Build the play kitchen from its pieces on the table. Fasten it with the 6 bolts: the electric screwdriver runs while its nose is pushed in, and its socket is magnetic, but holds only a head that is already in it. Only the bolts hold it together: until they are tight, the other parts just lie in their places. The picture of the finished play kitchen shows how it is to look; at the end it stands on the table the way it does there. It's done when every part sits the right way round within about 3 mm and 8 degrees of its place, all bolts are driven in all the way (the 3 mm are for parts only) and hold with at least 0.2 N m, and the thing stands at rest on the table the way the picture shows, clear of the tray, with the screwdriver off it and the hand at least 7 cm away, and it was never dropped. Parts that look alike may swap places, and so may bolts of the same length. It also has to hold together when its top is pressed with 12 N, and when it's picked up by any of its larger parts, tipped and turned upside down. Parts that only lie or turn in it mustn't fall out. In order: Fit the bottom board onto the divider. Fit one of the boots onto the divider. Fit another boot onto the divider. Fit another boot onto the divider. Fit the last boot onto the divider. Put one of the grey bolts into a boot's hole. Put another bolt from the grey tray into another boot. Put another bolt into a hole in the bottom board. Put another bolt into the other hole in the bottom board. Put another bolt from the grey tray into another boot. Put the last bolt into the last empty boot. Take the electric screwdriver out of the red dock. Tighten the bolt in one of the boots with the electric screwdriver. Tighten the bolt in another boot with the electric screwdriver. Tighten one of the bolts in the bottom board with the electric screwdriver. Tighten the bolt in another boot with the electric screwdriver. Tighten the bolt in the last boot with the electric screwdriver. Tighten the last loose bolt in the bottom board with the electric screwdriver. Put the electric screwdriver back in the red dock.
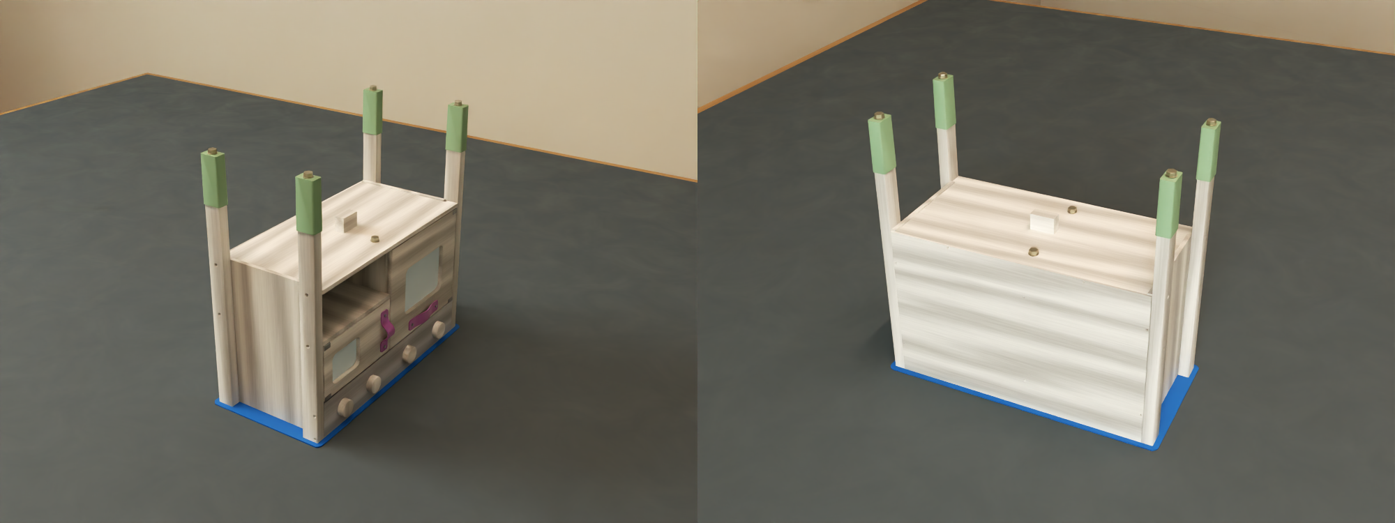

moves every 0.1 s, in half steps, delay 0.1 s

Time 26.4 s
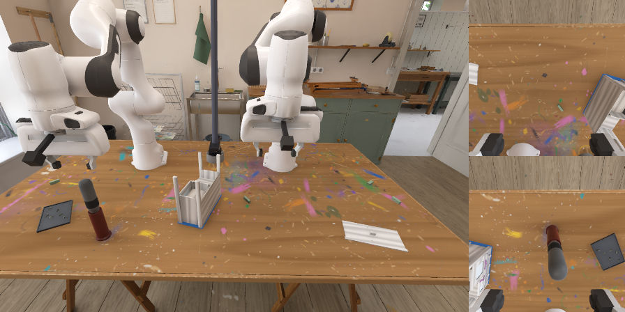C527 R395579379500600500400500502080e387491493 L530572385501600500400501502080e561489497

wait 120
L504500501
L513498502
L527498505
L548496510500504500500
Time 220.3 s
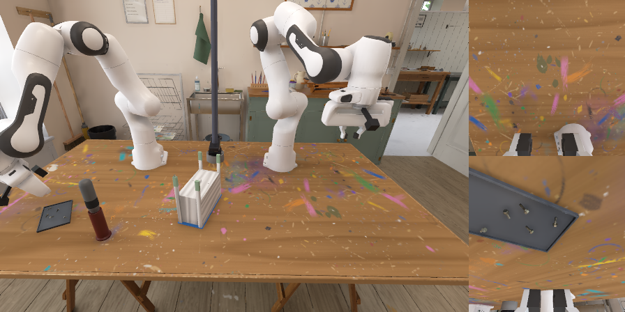C527 R324633423526589538417500556011e360503477 L597573419501600499400501502027e544491524

R486570502
R494554499498498502500
R498538498
R500522498
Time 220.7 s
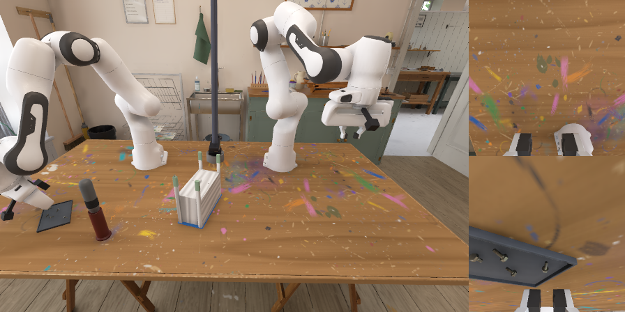C527 R321647423524589539415500553011e355511469 L597573419501600499400501502027e544491524

hold
hold
hold
hold
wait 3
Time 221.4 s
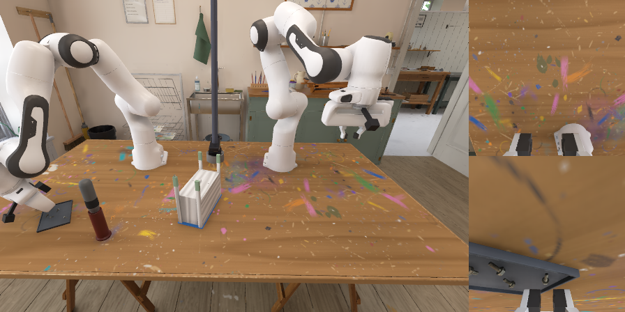C527 R321648423524589539415500553011e354512467 L597573419501600499400501502027e544491524

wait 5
R500502500500502500500
R500504500500506500500
R500504500500508500500
R500506500500512500500
R500506500500512500500
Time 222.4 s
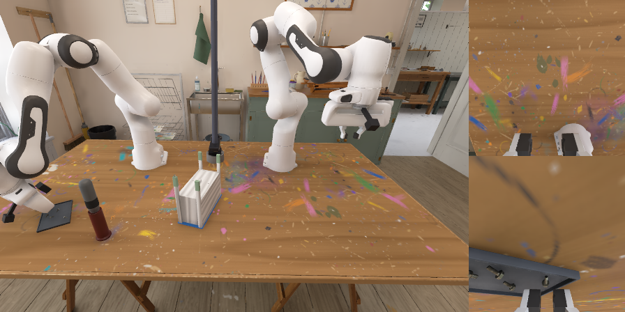C527 R321649423526589538417500557011e354512467 L597573419501600499400501502027e544491524

R502508500500510500500
R502508500500508500500
hold
R500504500
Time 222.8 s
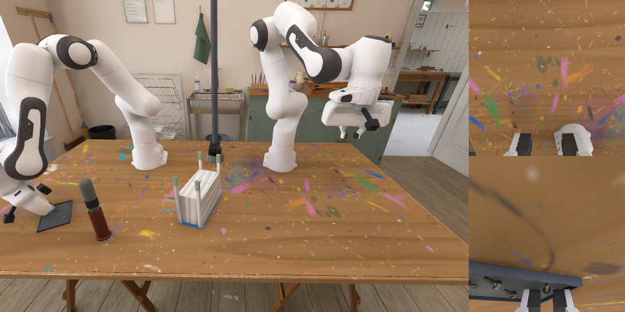C527 R321651423528589536422500562011e353513467 L597573419501600499400501502027e544491524

hold
R500504500
R500504500500500500489
hold
hold
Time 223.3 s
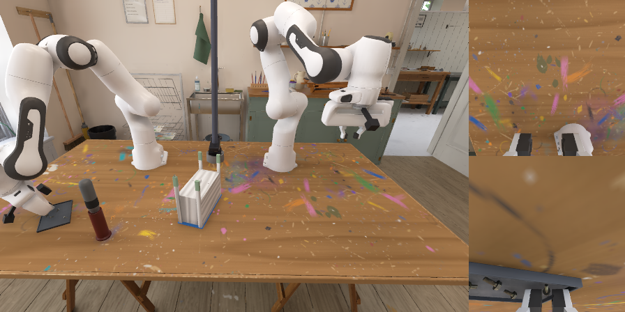C527 R321651423528589536422500562006e353513467 L597573419501600499400501502027e544491524

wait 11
R500504502500500500515
R500504502500500500505
hold
hold
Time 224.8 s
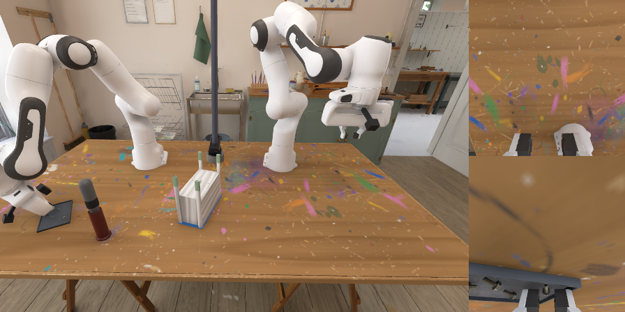C527 R321651423528589536422500562017e353513467 L597573419501600499400501502027e544491524

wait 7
R500506502
R500508502
hold
R500508502500500500488
hold
hold
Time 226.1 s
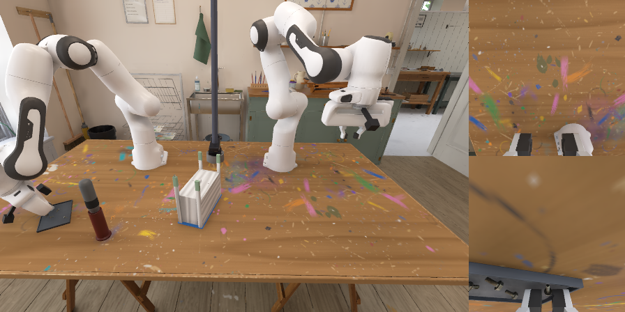C527 R321651422528589535422500562006e353513467 L597573419501600499400501502027e544491524

hold
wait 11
R501508504502500500515
R501508504502500500505
hold
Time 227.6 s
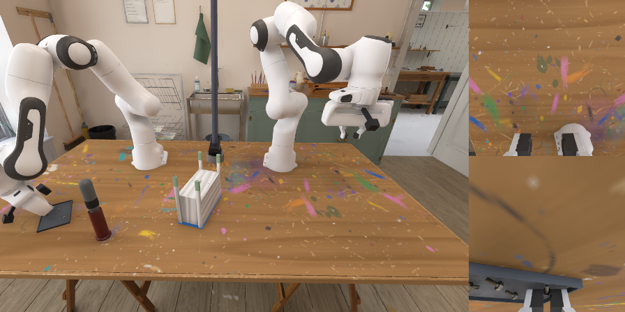C527 R321651423528589535422500562006e353513467 L597573419501600499400501502027e544491524

hold
hold
hold
hold
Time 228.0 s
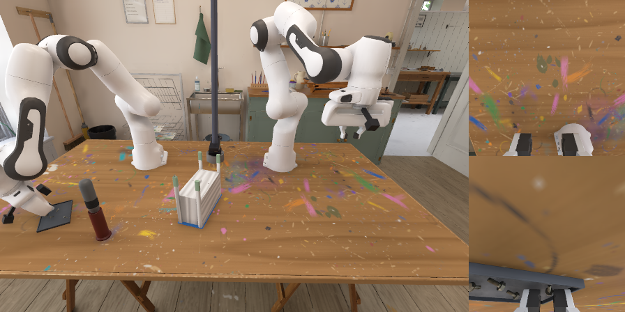C527 R321651422528589536422500562012e353513467 L597573419501600499400501502027e544491524

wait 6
R499510504
hold
R499510504500500500488
hold
hold
hold
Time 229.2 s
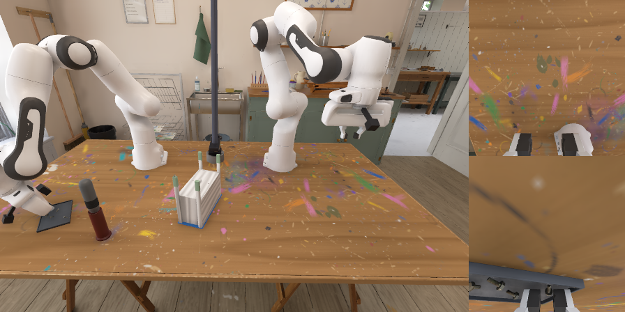C527 R321651422528589535422500562007e353513467 L597573419501600499400501502027e544491524

hold
R501510504
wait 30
R503508504
R503498504
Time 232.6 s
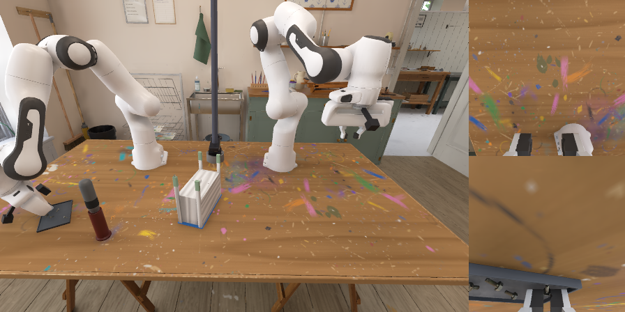C527 R321651422528589535422500562006e352513467 L597573419501600499400501502027e544491524

R501482504
R498456500
R498432498
R500414498500498500500
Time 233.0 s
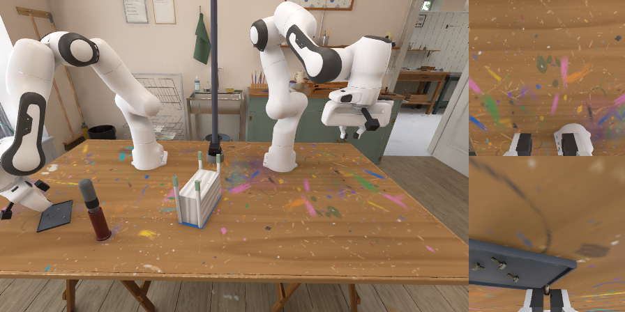C527 R321645423528589535422500562006e354511469 L597573419501600499400501502027e544491524

R500400500502496500500
R506394497502494500500
R515396495502492500500
R543408491502488498500
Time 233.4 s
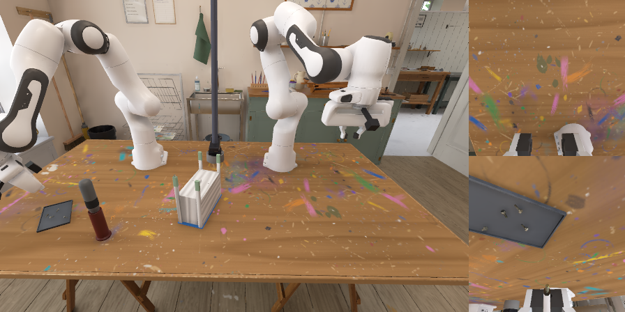C527 R322624423527589536420500560006e361501478 L597573419501600499400501502027e544491524

R567420488502488498500
R583434486502488500500
R589442485502488500500
R595452484502488498500
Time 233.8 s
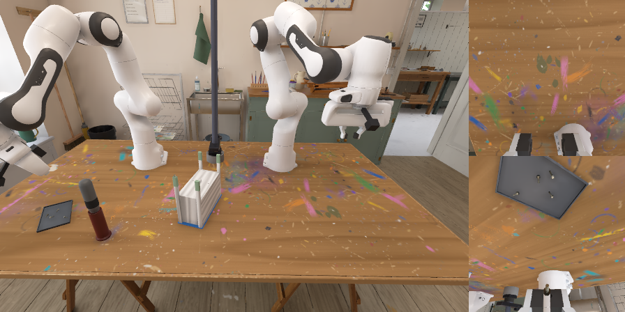C527 R336608420524589538415500553006e370494488 L597573419501600499400501502027e544491524

R597460483500488498500
R600466481500488500500
R602472478500488500500
R602474480504488497500
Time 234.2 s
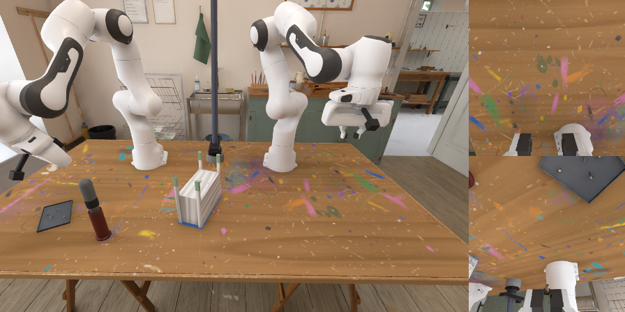C527 R357599416520589540411499545006e377491493 L597573419501600499400501502027e544491524

R602476482505488495500
R602476482511488494500
R603478484517488491500
R601482485523488490500
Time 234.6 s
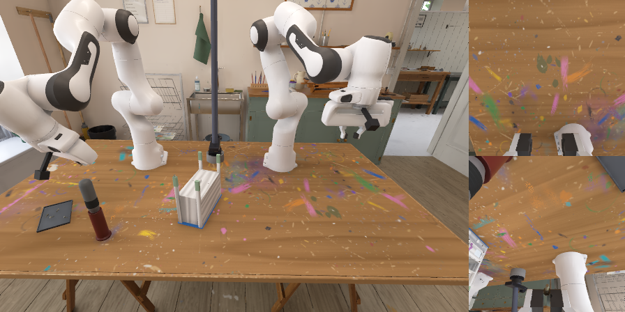C527 R379594412518586547407500537006e382491493 L597573419501600499400501502027e544491524

R597486483527490489500
R597486483531492489500
R599482485530492487500
R599482485531494489500
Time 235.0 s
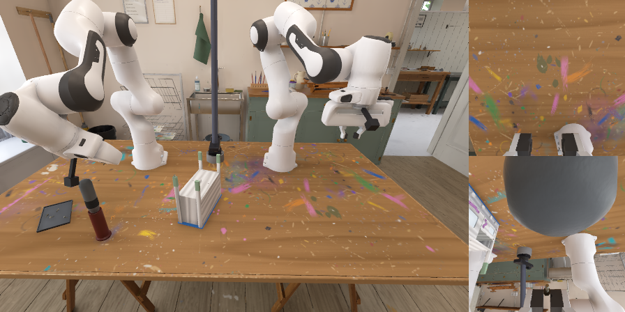C527 R400590408520574564405500530006e383495482 L597573419501600499400501502027e544491524

R601486483531496489500
R601490483531498489500
R601492483531500489500e504554428
R601494485531500489500
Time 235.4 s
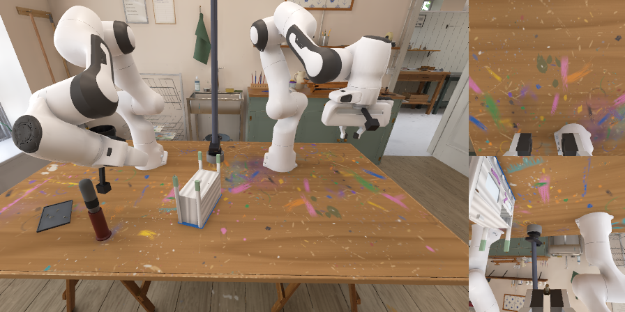C527 R421587405523558578404502527006e385503468 L597573419501600499400501502027e544491524

R601494487531500489500
R601498487531500489500
R601502487531500489500
R601508487531500489500
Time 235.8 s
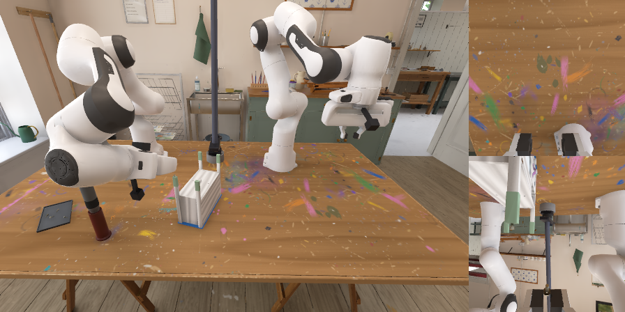C527 R443586402526538589404503527006e388516454 L597573419501600499400501502027e544491524

R602512489527500491500
R592524490521502492500
R581532490515502495500
R562538493
